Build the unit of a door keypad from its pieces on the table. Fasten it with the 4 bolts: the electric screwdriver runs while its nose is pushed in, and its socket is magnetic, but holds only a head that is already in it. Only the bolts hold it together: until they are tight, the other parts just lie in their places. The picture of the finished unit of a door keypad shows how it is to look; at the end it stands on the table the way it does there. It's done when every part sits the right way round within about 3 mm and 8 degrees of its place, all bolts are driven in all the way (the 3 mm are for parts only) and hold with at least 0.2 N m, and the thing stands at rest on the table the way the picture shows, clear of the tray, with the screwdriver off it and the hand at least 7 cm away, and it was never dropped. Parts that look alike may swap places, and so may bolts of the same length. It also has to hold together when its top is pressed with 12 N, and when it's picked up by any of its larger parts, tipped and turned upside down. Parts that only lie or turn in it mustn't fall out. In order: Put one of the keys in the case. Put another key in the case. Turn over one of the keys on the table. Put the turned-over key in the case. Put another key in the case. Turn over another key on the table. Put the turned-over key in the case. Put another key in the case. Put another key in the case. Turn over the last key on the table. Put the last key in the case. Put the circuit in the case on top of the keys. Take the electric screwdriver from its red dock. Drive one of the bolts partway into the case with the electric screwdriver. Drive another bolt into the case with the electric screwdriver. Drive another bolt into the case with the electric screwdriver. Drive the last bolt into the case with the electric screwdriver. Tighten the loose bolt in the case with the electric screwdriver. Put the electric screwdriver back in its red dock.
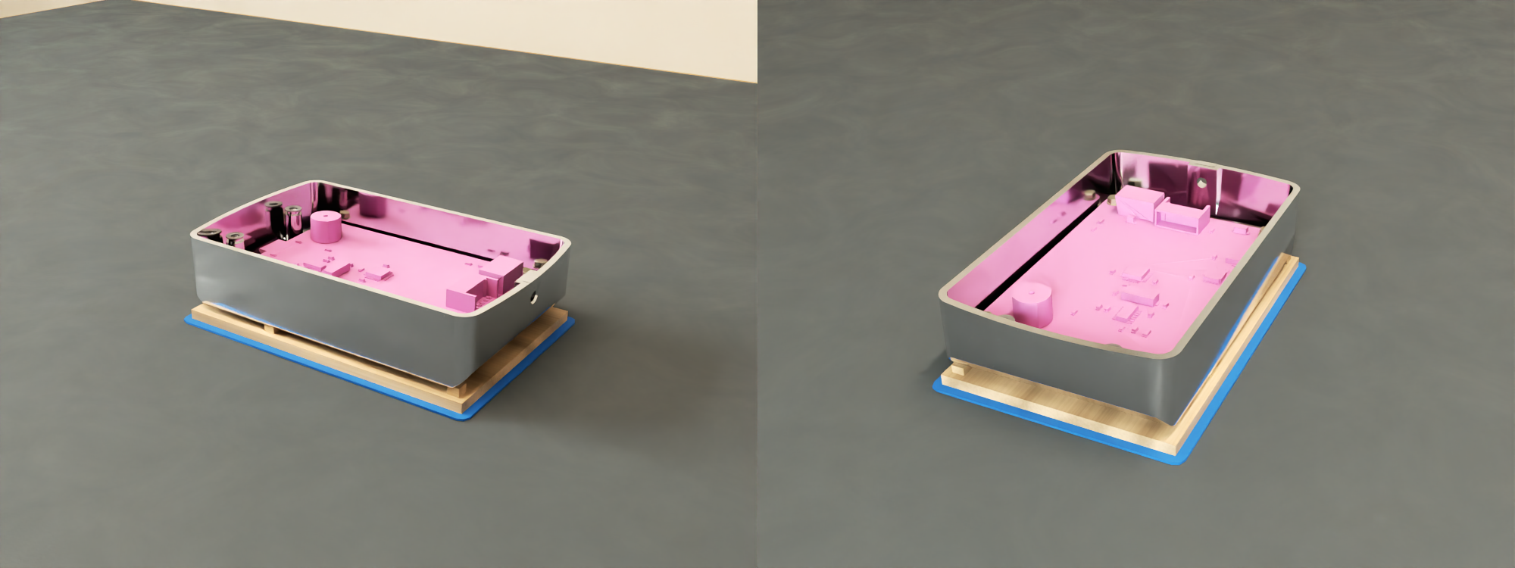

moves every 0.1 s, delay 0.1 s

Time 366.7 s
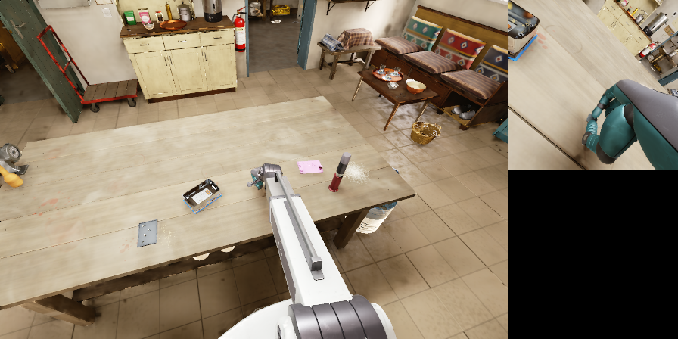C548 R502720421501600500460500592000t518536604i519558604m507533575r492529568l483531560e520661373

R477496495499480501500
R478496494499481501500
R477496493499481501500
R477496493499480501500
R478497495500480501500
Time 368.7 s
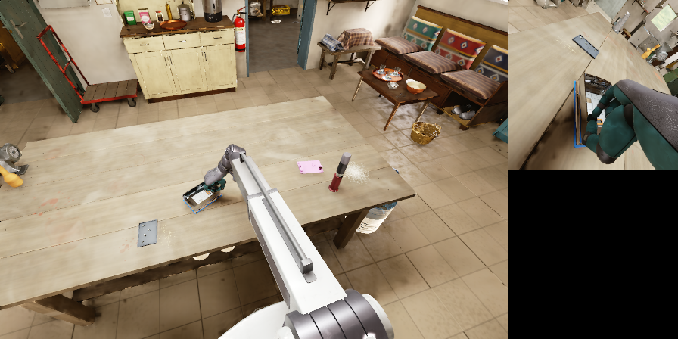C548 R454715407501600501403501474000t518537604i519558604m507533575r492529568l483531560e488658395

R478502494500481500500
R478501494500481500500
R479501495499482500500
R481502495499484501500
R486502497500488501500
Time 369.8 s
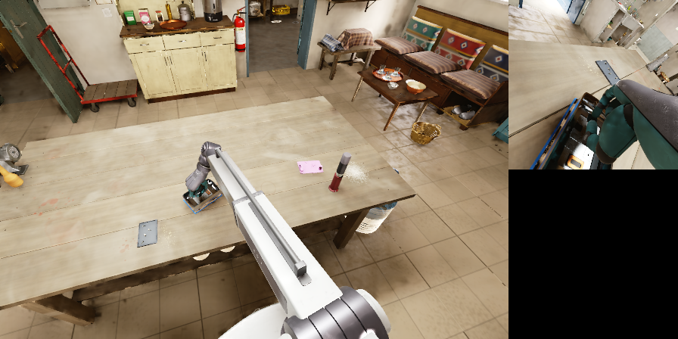C548 R437716402501600501426501433000t518537604i519558604m507533575r492529568l483531560e467660401

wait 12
R501502501
R501507501
R500513501
R500518501500501500500
R500519501
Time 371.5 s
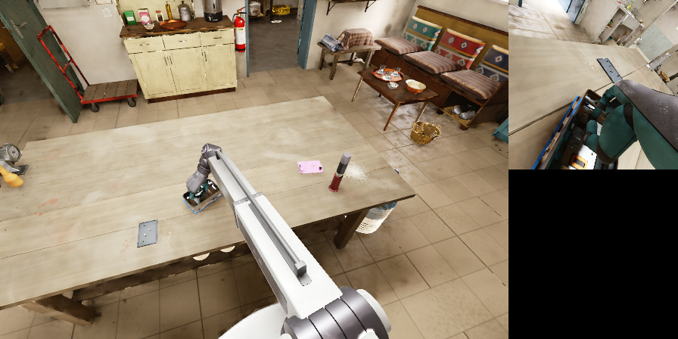C548 R437720403501600501426501433000t518537604i519558604m507533575r492529568l483531560e467662402

R501514500
R501507500
hold
hold
hold
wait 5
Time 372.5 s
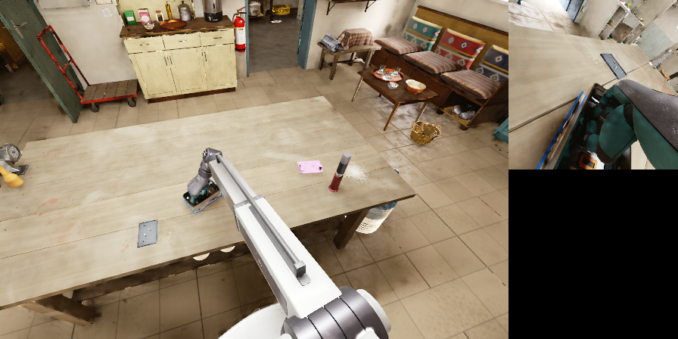C548 R437725403501600501425501434000t518537604i519558604m507533575r492529568l483531560e467668402

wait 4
R501501501
R501502501
R501503500
R501503500
R501503500
R501503500
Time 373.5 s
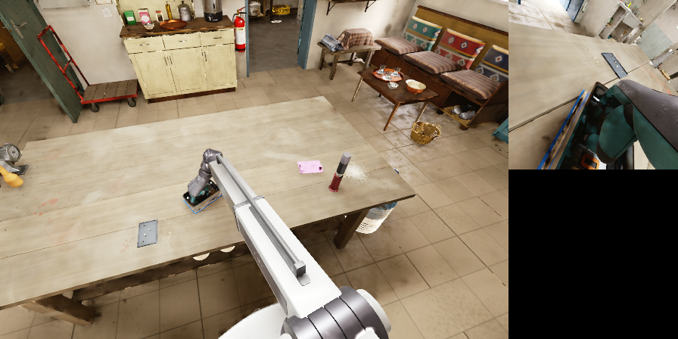C548 R437726403501600501425501434000t518537604i519558604m507533575r492529568l483531560e467669402

hold
hold
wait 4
Rm500500501l501500501
Rt500500499i500500499m500501503r500501503l501500504
Rt500497500i499504501r500501507l500501509
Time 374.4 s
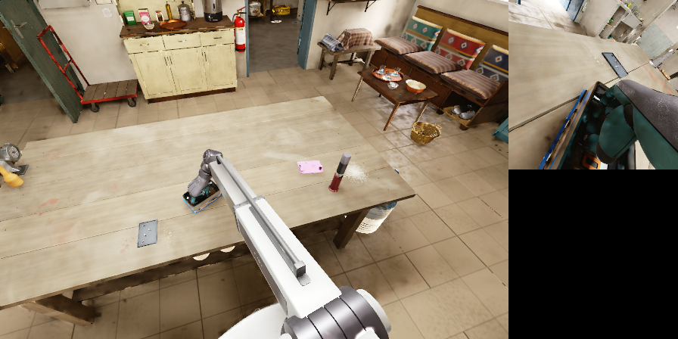C548 R437727403501600501425501434000t518537604i519558603m507533575r492529568l483531560e467669402

Rt500496501i499505502m500500508r499501506l499501508
Rt500496501i499505502m500501507r499502504
Ri499505501m499501506r500501503l500501504
Ri499505502
Rm500501502r500500501l500501502
Rm500501502
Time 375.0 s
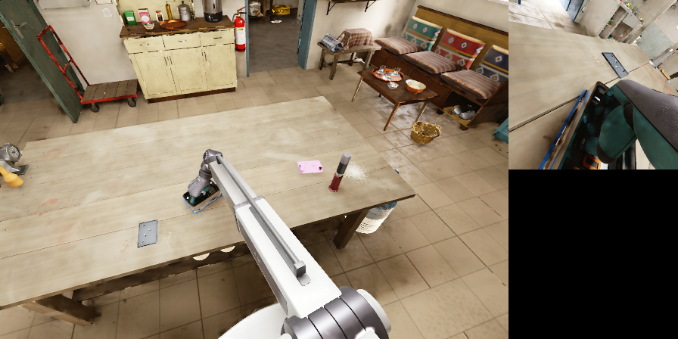C548 R437727403501600501425501434001t518532604i518562604m506535586r491531578l482532570e467669402

R500500500i499504502m500502502
R500499500m500501501
R500497500t500501500
R499493501t500499500i499504502
R497484501
R492477501t500497500i500502500
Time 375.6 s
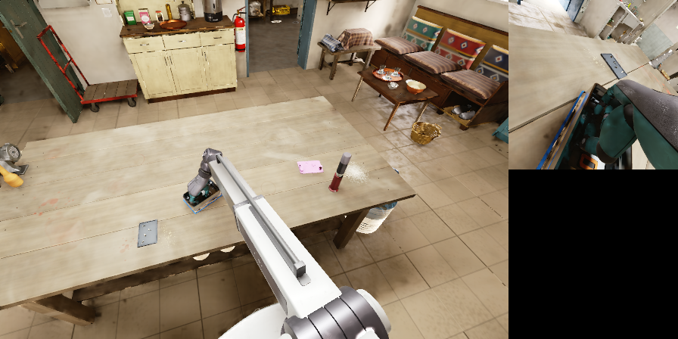C548 R437724403501600501425501434004t518532604i518566606m506536587r491531578l482532570e467668401

R485472502i500500499
R481474502t500497500i500500499
R482480502
R487488501i500501500
R494495501
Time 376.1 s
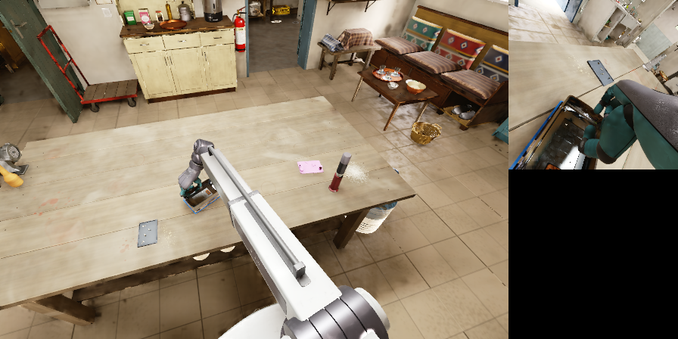C548 R429712403501600501425501434008t518528604i518567605m506536587r491531578l482532570e459656402

hold
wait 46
Ri500501501
Rt500495506i499507508m499504508
Rt502483514i501519514m498517524
Rt500473516i503528512m497544534
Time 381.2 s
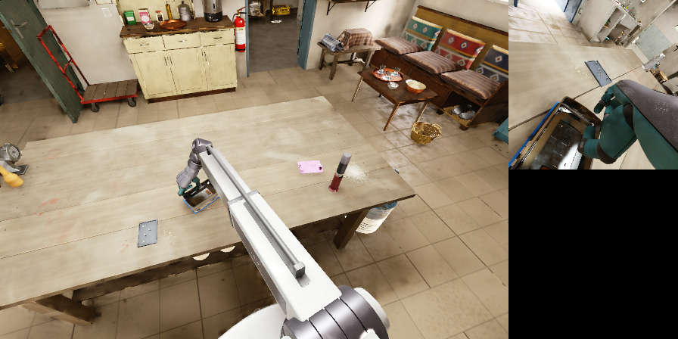C548 R428712403501600501425501434015t518525608i517573611m506538592r491531578l482532570e459656402

Rt498470511i504527505m501561526
Rt498480504i505516500m502548511
Rt499489501i504507499m502527501
Rt499495500
Rt498498500
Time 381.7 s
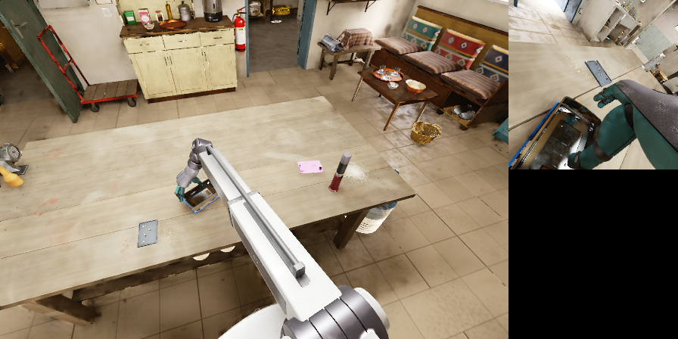C548 R428712403501600501425501434093t517492623i523603619m506602623r491531578l482532570e459656402

hold
Rt499501499i500499500m500500499
R505500502500502500500t499505499i500496501m500496499
R510500503500505500500t500508500i500493502m500492500
R518500506500510500500t500510500i500491502m500490500
R525500510500515500500t500510500i500493502m500489500
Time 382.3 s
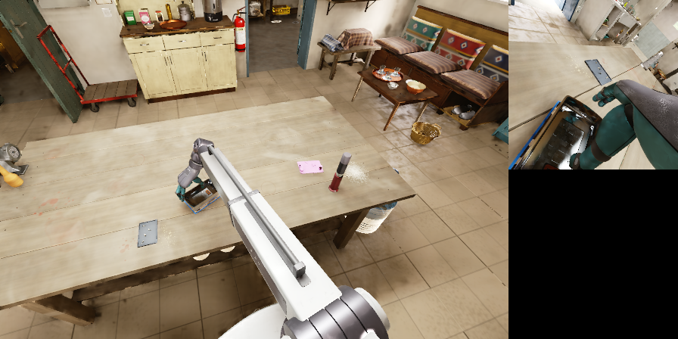C548 R431712404501600501422501437087t515497622i524598621m506599623r491531578l482532570e463656402

R530501512500518500500t500510500i500493502m500489500
R532501512500519500500t500511500i500492501m500489500
R534501512500520500500t500510500i500490501m500490500
R534502512500520500500i500490500m500490500
R533502512501519500500t500505500i500490500m500489500
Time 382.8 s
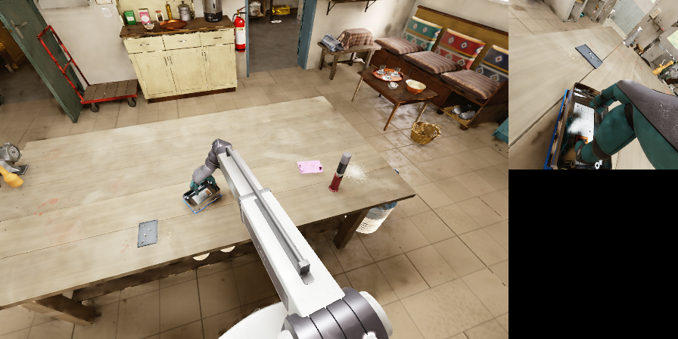C548 R445712409501600500407501463058t515511622i524586623m506583623r491531578l482532570e479656400

R532502512501519500500t500505500i500490500m500490500
R532501512500519500500t500506500i500495500m500495500
R533501512500520499500t500507500i500495500m500497500
R533501512500520499500t500507500i500496500
R532501512501519500500t500503499i500495500m500495499r500500499l501500500
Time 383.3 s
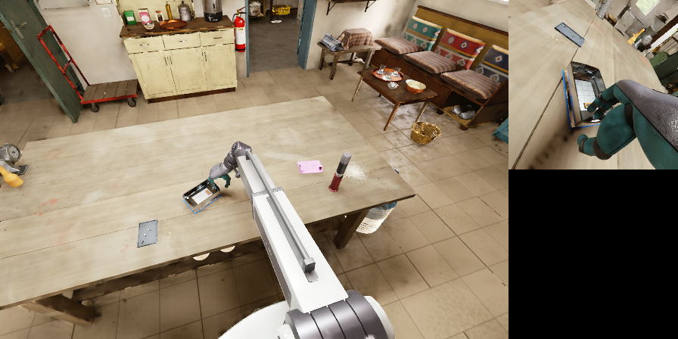C548 R462713415501600500400501498037t515520622i524574623m506571623r491531578l482532570e496657396

R531501513501519500500t501517494i499487498m500489497r500499496l501499497
R531501513500520499500t503528489i498483496m500485494l502499496
R533501514500520499500t499498501i500503500m500505501r500500501l500501501
R532501514500519499500i501510502l500501502
R532501513500519500500
